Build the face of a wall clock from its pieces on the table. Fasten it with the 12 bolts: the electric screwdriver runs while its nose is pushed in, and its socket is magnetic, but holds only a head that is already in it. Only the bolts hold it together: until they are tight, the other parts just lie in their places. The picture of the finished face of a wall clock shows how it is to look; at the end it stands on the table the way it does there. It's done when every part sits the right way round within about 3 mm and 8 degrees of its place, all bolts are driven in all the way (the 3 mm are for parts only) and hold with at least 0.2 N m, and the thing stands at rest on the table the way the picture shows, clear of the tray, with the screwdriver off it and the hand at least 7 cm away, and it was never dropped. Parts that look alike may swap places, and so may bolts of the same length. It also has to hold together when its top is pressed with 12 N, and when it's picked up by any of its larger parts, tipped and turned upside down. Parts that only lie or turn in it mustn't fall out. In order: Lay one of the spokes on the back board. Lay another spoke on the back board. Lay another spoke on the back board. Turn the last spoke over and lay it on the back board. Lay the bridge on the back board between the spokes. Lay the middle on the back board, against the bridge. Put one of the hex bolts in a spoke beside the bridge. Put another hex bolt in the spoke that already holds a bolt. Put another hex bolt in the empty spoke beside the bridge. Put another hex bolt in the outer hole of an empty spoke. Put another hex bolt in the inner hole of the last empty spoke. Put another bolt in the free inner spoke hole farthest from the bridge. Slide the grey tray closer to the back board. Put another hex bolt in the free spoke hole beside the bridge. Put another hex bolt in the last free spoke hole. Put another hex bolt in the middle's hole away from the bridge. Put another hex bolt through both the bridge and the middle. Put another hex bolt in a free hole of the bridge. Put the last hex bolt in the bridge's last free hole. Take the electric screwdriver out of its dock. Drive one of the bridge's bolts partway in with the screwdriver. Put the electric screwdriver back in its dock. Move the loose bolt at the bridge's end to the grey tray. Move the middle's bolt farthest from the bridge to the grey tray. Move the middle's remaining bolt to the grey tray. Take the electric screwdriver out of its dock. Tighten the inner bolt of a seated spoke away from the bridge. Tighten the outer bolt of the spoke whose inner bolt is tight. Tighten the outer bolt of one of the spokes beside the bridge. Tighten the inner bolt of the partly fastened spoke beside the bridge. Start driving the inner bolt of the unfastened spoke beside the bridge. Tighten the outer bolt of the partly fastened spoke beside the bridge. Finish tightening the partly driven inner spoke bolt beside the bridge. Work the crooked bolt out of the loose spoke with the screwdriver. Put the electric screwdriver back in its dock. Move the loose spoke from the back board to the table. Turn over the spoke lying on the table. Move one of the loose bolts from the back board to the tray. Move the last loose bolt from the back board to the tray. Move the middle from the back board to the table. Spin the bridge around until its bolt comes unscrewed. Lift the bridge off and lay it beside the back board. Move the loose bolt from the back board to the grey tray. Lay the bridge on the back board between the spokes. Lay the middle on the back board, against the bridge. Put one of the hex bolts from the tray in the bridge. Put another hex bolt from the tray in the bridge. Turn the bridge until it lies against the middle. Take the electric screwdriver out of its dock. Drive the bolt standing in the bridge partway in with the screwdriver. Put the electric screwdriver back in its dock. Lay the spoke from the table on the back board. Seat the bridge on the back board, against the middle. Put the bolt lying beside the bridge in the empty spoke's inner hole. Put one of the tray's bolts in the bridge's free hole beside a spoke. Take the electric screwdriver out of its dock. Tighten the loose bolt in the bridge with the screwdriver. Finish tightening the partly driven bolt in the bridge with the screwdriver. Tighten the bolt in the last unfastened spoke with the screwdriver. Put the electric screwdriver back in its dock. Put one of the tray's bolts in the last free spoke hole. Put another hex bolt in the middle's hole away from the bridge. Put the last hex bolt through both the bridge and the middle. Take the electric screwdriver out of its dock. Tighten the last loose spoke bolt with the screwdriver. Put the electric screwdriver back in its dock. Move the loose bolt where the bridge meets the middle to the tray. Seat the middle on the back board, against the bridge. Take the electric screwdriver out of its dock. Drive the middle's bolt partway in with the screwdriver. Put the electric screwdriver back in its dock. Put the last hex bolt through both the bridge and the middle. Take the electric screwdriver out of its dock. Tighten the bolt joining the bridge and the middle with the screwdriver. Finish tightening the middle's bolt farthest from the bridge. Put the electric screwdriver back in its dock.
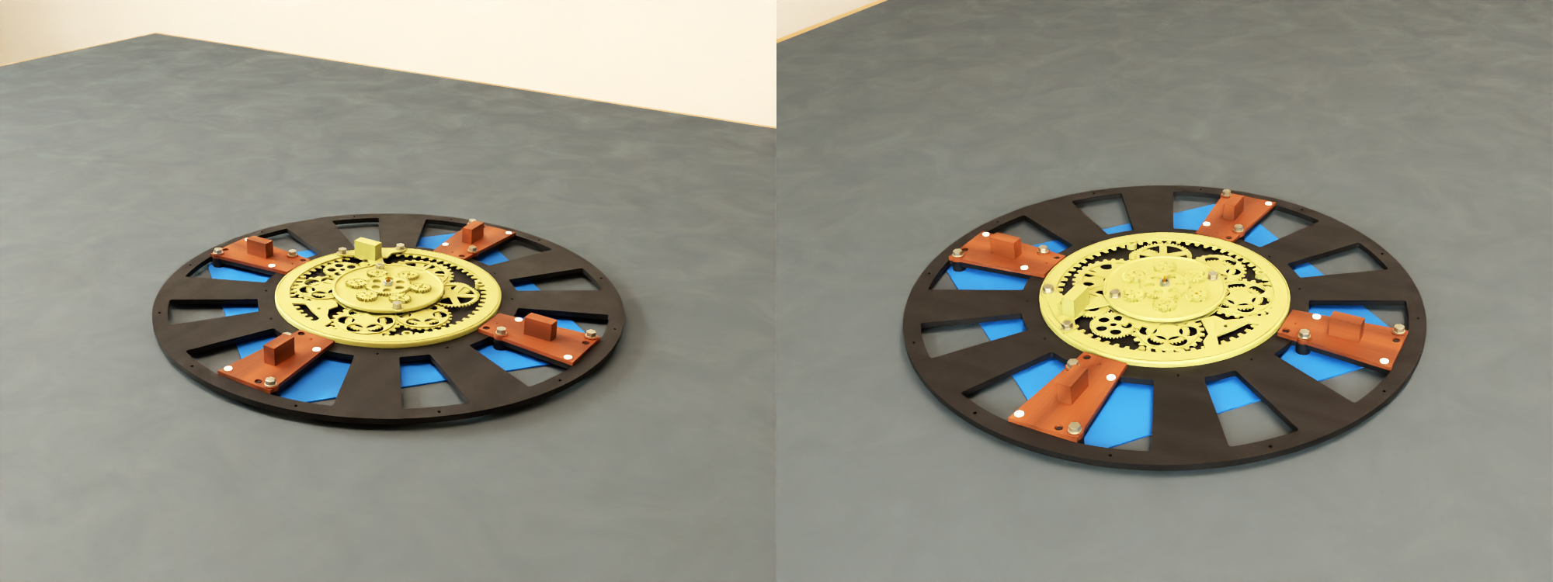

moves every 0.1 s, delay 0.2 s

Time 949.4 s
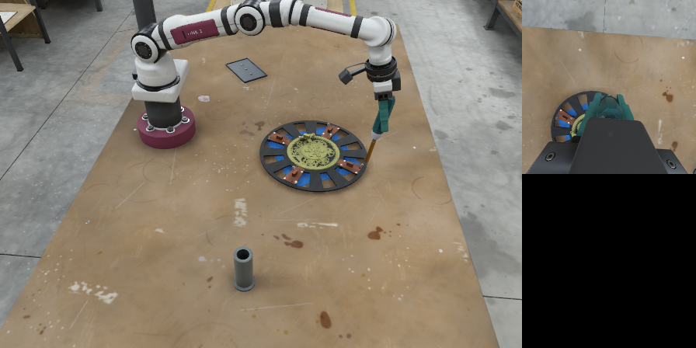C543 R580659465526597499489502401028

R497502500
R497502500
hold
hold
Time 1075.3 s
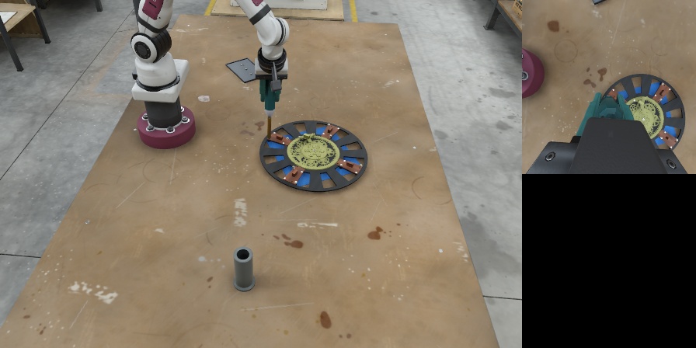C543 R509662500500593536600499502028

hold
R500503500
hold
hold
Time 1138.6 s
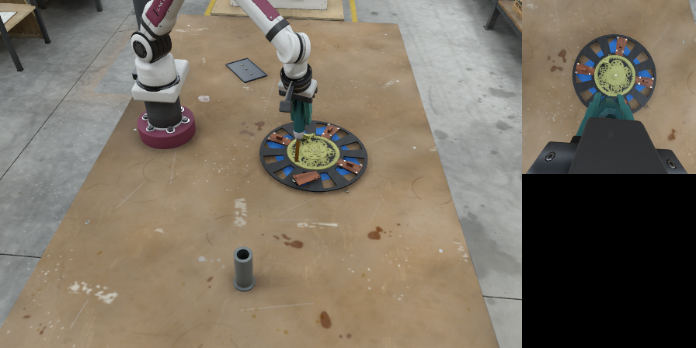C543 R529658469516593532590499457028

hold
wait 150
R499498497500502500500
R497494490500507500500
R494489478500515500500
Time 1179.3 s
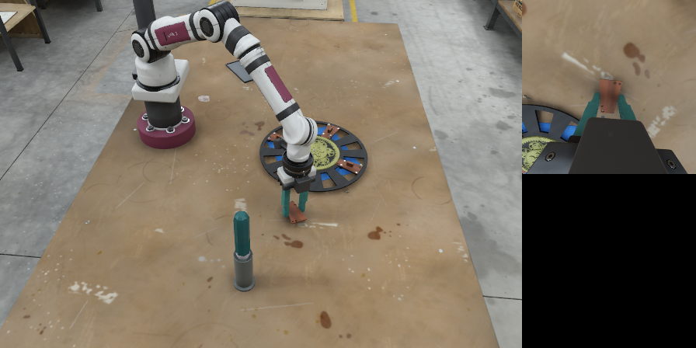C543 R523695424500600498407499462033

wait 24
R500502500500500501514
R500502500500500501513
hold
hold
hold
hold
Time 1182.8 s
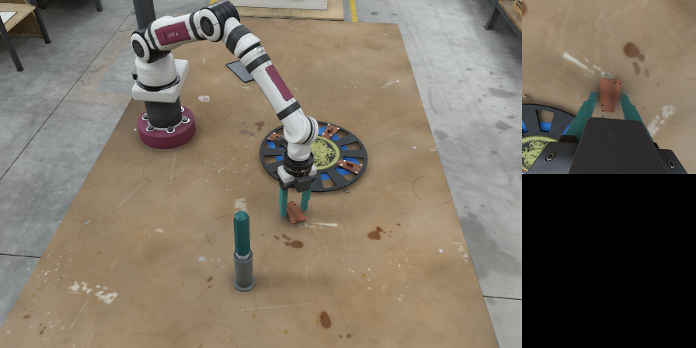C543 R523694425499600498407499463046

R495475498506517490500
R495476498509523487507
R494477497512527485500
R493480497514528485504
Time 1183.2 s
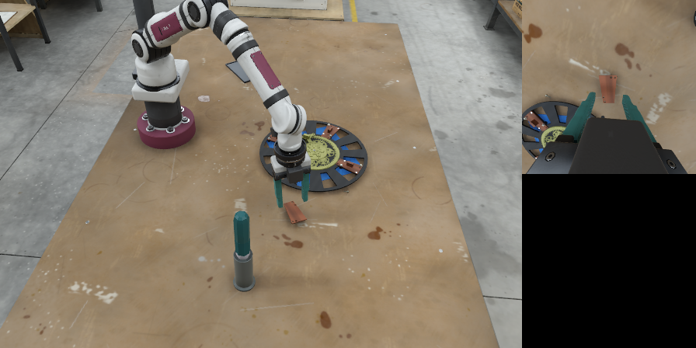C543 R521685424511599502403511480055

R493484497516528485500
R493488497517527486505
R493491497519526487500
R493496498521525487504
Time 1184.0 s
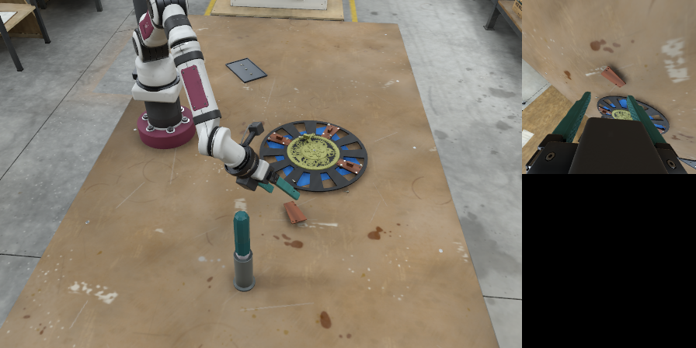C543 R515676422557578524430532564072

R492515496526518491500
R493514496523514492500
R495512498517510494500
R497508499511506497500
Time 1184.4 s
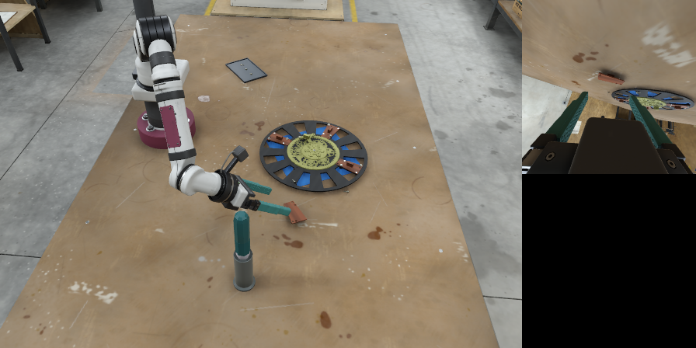C543 R512681421573561531452513587078

hold
hold
hold
hold
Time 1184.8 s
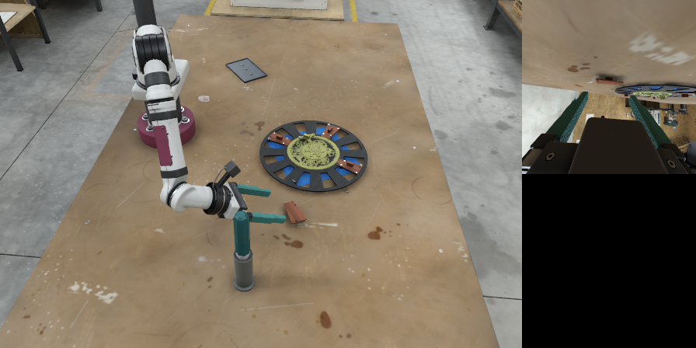C543 R511685420579551534461499592078

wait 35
R502502501501500498500
R505507502502501495500
R510513504503501492500
R516519506504501489500
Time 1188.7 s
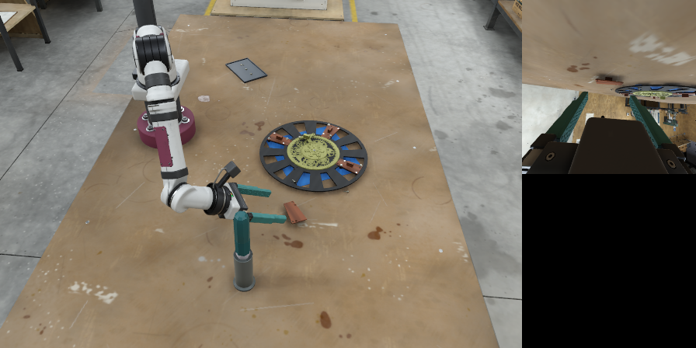C543 R511685420579551534461499592078

R517521507504501489500
R515518506503501492500
R512513504501501495500
R509508503
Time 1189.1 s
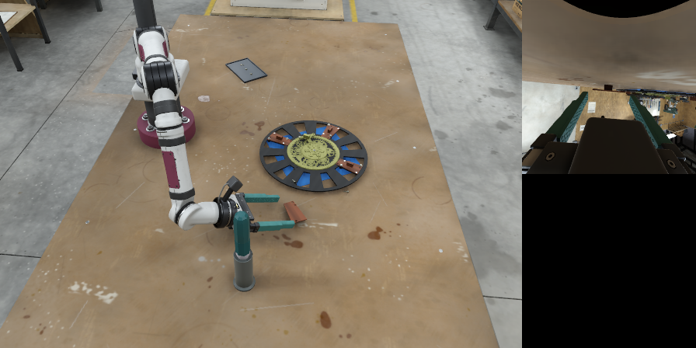C543 R517693423586536536462499592078

R506504502500500500497
hold
hold
R500500500500501500497
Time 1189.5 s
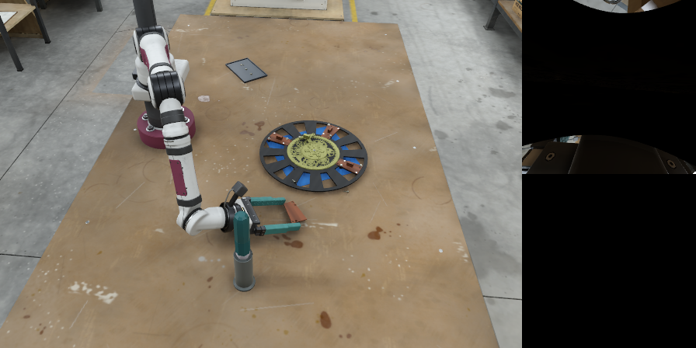C543 R521696424587534536462500592078

hold
R500500500500500500497
hold
R500500500500500500497
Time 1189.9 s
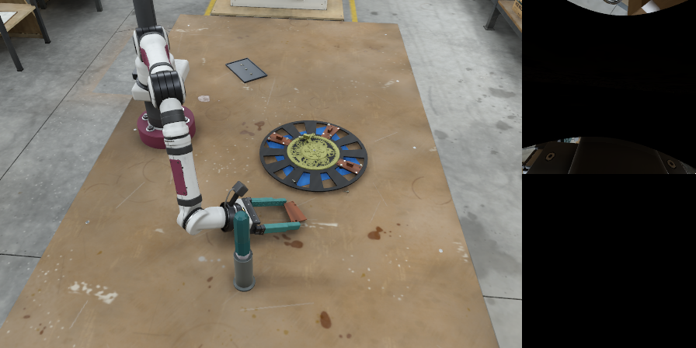C543 R521696424587534535463500593069

hold
R500500500500500500497
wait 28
R500499500
R500492500
R500483500
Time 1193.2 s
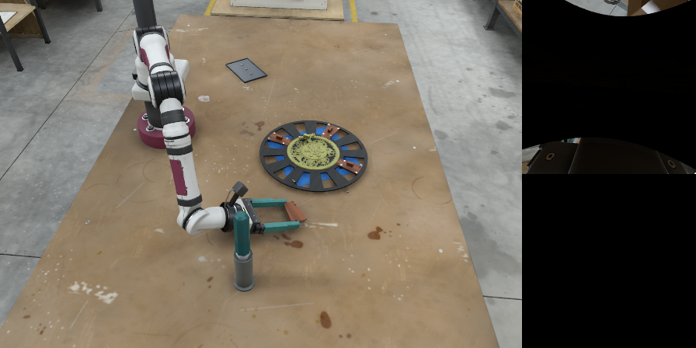C543 R521696424587534536462500593067

R499475503495498499500
R497471505488494497500
R494474508479490494500
R492479511471486492500
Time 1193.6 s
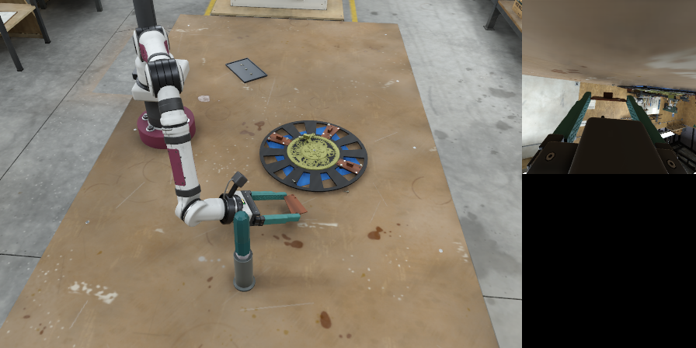C543 R521688425587535535461505592067

R491483513467483491500
R491485513467482491500
R492486512467482491500
R494487511467482491500
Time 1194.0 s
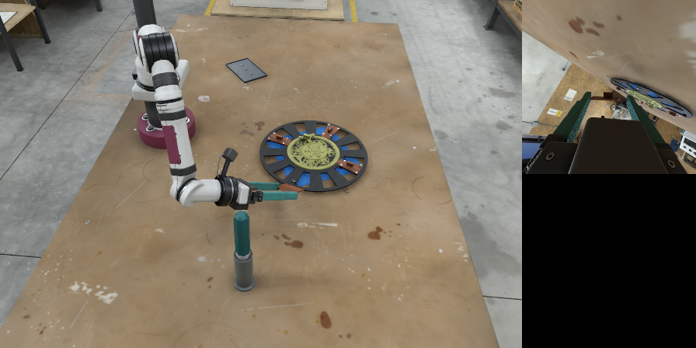C543 R518681428585539536449540576067

R495489509467481490500
R496490508468480490500
R497492506469480491500
R499494504469481491500
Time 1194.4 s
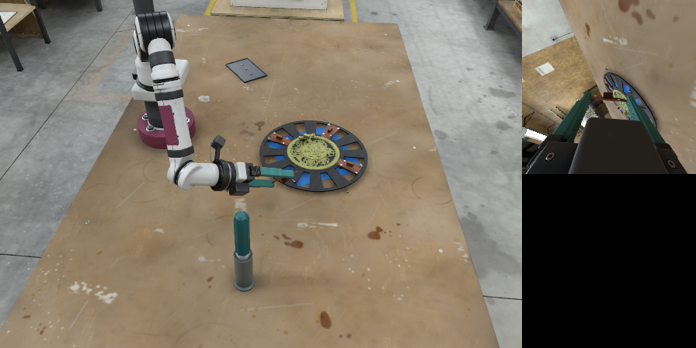C543 R514675433581546537444578527067

R500497502469480490500
R501499500469480490500
R503501499470479490500
R504503498470479491500
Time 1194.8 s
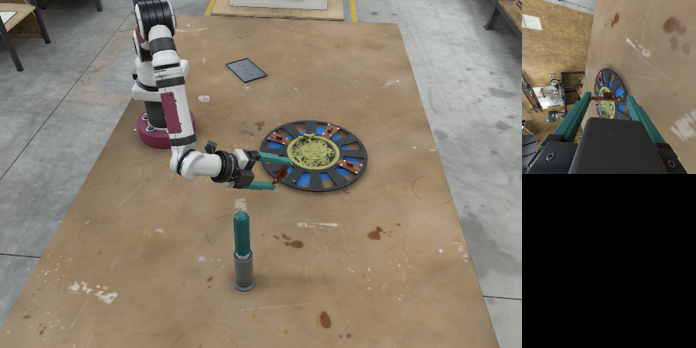C543 R514673434578550538453586481067

R505506496470479491500
R507507494470479490500
R509509492470478490500
R510510491471478490500
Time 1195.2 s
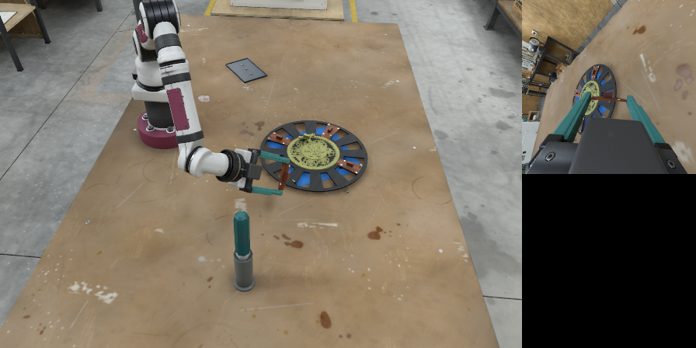C543 R516674433574556538479572435067

R511512490471478490500
R512513490471477490500
R511515489473478491500
R511516489475480492500
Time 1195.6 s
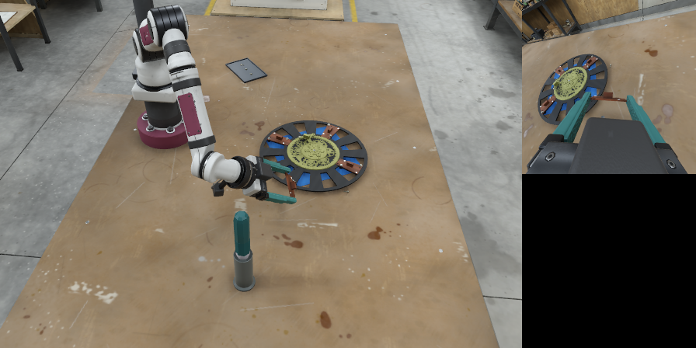C543 R521678429571560537515539409067

R509519492482486494500
R504521496490493497500
R501521498496498499500
R499518499
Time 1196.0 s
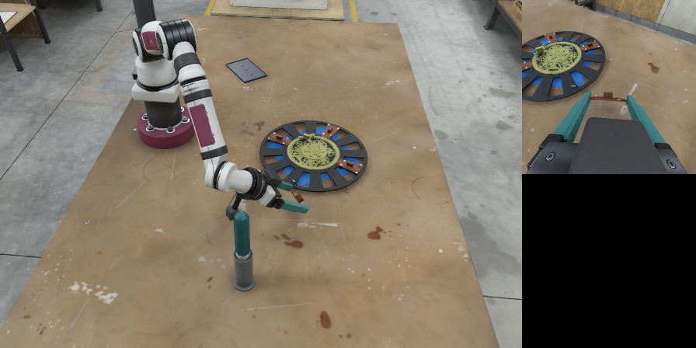C543 R526685425568564536545503411067

R497513499
R495509498
R494508497499500500500
R493509497
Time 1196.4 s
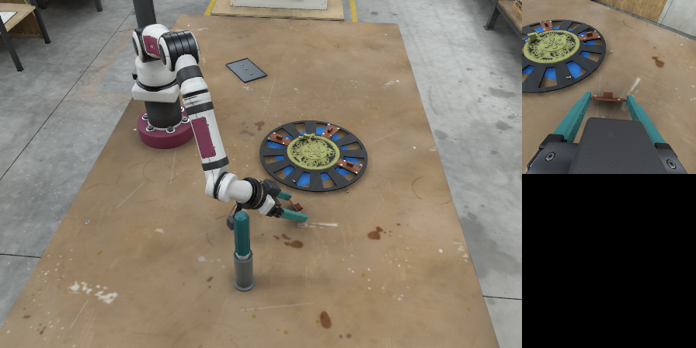C543 R525692425568564535546501411067

R495508498
R497507499
hold
hold
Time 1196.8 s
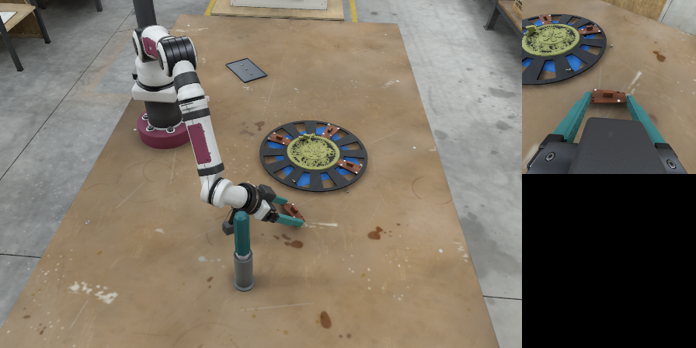C543 R523695423568565535546500411067

R500501500
hold
hold
R500500500
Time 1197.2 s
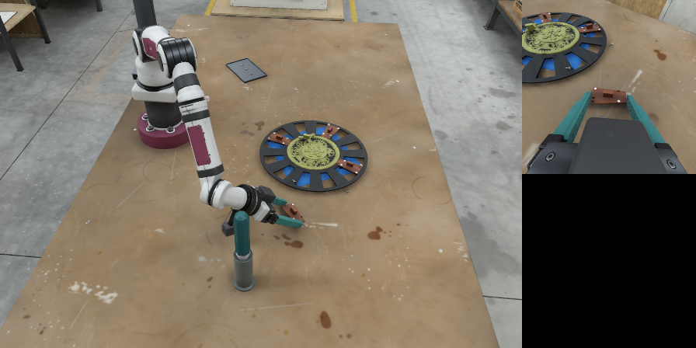C543 R522696423568565535546500411067

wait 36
R500500500500500500512
hold
hold
hold
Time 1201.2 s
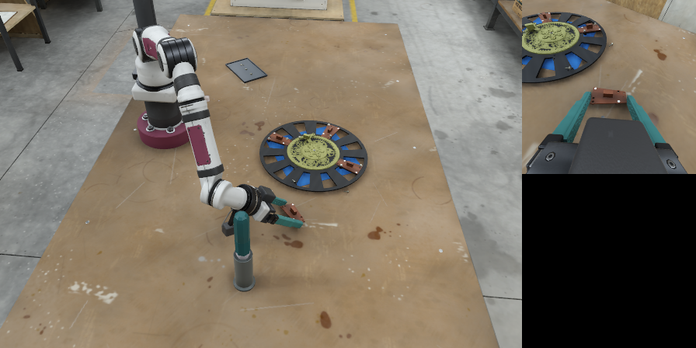C543 R522696423568565535546500411068

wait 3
R499496499
R498491499
R497484502499498501500
R497479506497494503497
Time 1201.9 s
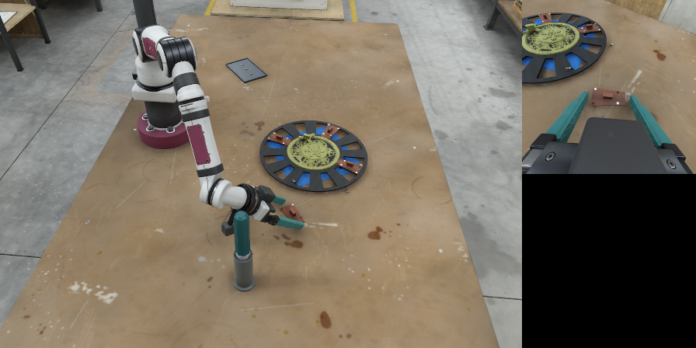C543 R522695423568565535546500411079

R498482517493487505500
R499489528490479508500
R499496534487473510497
R498500533485471510500
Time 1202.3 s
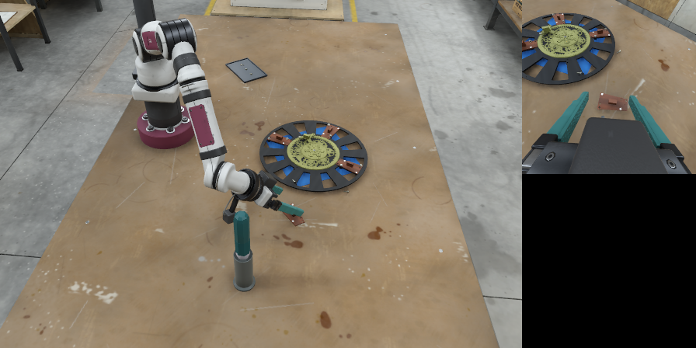C543 R521688426562569537553497416076

R498500529484469509497
R498498525484469509500
R499498521483469508497
R500498517483469507500
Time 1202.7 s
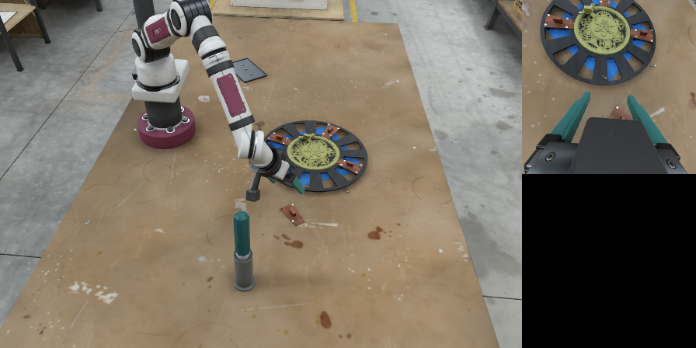C543 R521687441533586539586490450070

R501498514483469506497
R503497512484470504500
R506497511484470503497
R509498510484470503500
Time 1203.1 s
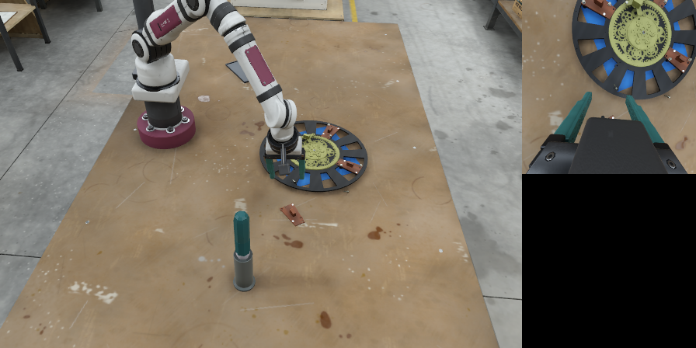C543 R521686448510596525599491494064

R509501508486474502497
R509505506489479501500
R506507504494487501497
R503508502497494500500
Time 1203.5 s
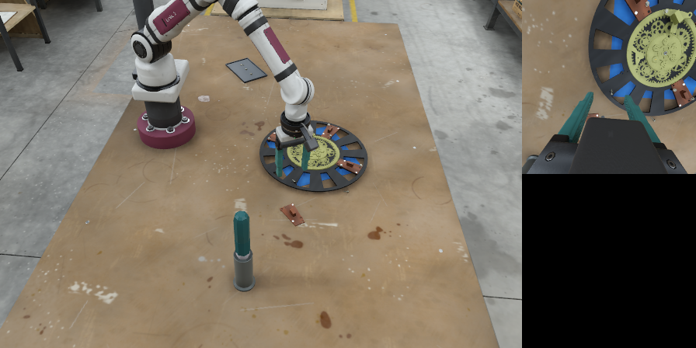C543 R524686452501600507595497532058

R501505500499499500497
R500502500500500500500
R500500500500500500497
R500500500
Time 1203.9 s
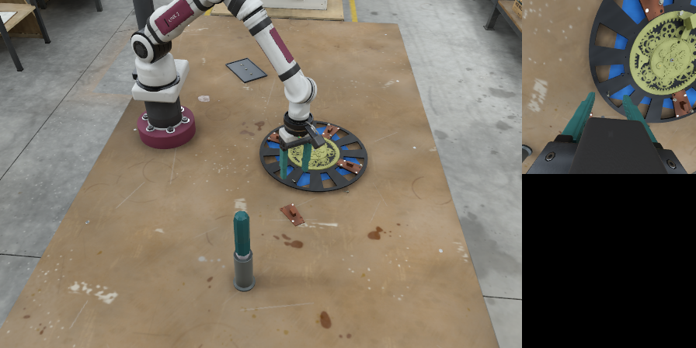C543 R525688453500600501590500543052

R500500500500500500497
hold
R500500500500500500497
hold
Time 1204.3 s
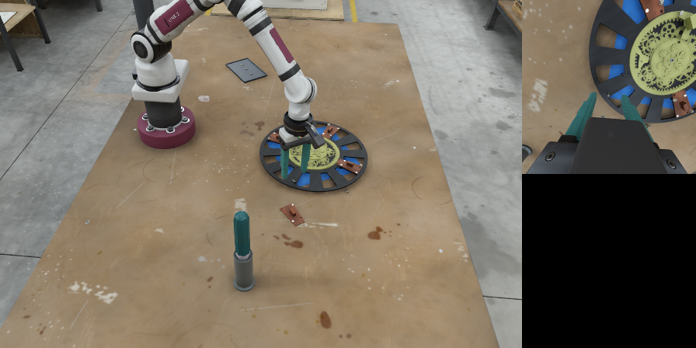C543 R525688453500600501590500543046

R500500500500500500497
hold
R500500500500500500497
hold
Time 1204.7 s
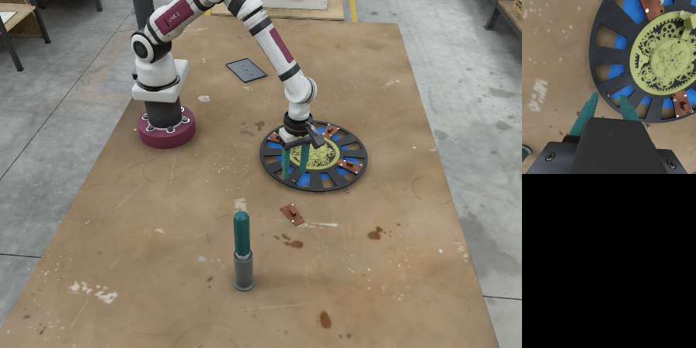C543 R525688453500600501590500543040

R500500500500500500497
hold
R500500500500500500497
hold
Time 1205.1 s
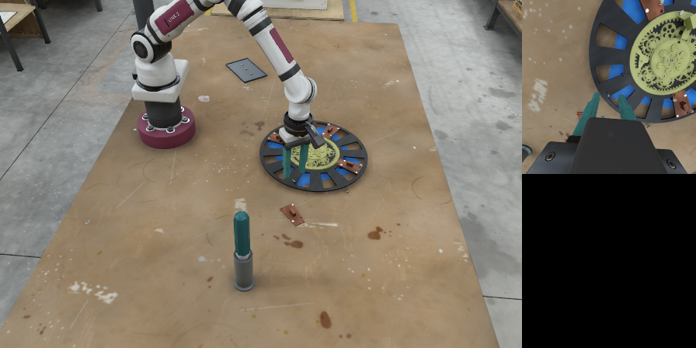C543 R525688453500600501590500543034

R500500500500500500497
hold
R500500500500500500497
hold
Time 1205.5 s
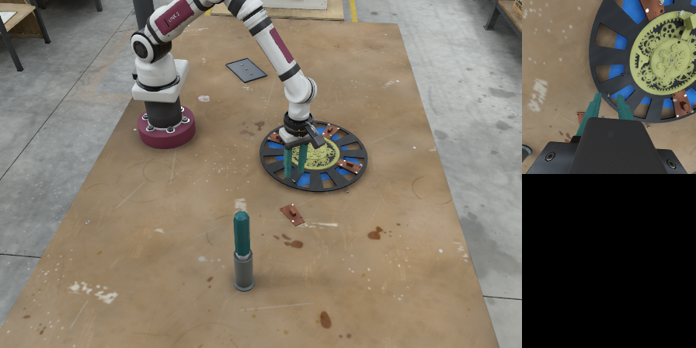C543 R525688453500600501590500543028

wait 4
R500500500500500500503
hold
R500500500500500500497
hold
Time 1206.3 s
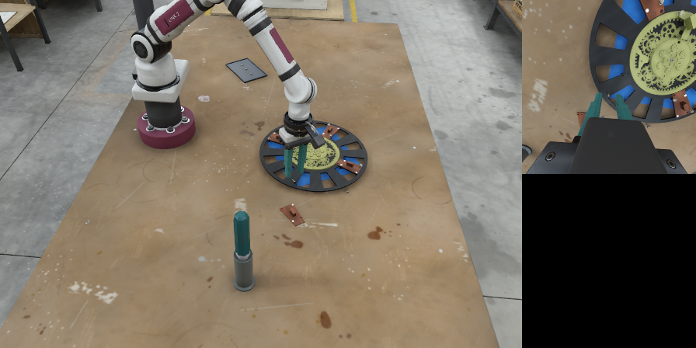C543 R525688453500600501590500543029

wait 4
R500500500500500500503
hold
hold
R500500500500500500497
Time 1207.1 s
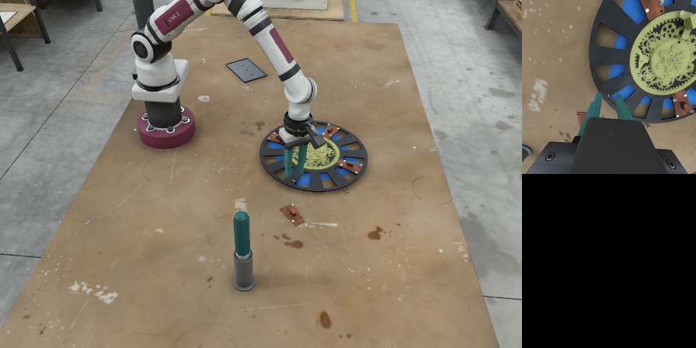C543 R525688453500600501590500543026

hold
hold
hold
hold
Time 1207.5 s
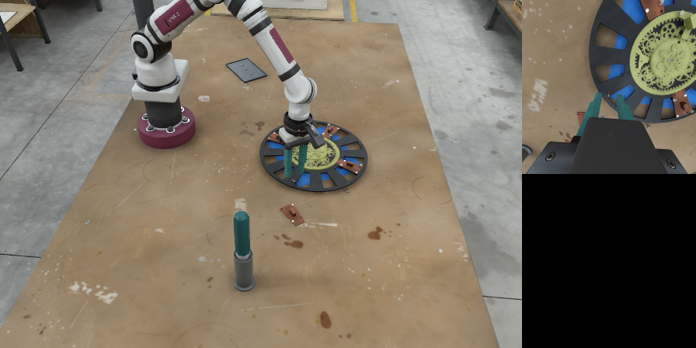C543 R525688453500600501590500543028

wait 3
R500500500500500500503
hold
R500500500500500500497
hold
hold
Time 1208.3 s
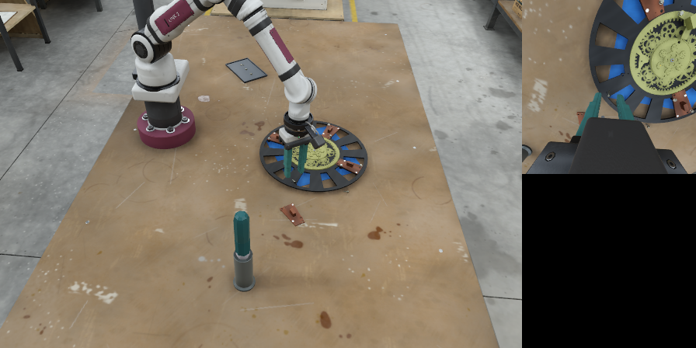C543 R525688453500600501590500543029

hold
hold
hold
R500501500500500500492
R501504498501499500500
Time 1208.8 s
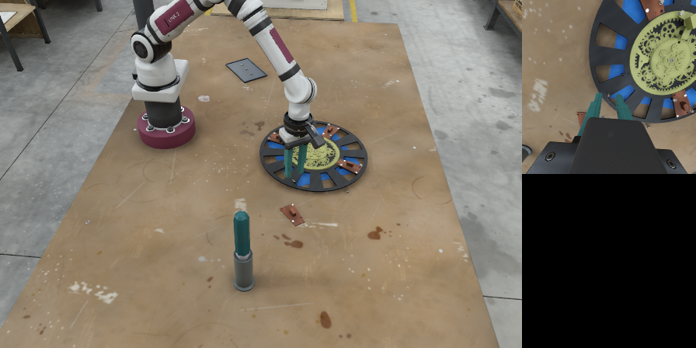C543 R525688453500600501590500543026

R502507496501498500493
R502508495
R502507496500498500500
R501504497
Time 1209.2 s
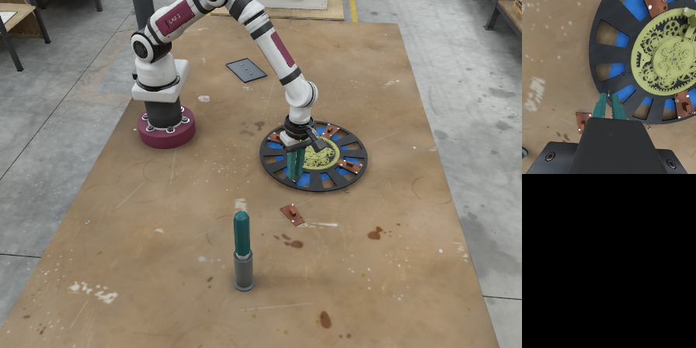C543 R526690452500600502589500545011

R501502499
hold
R500500500
hold
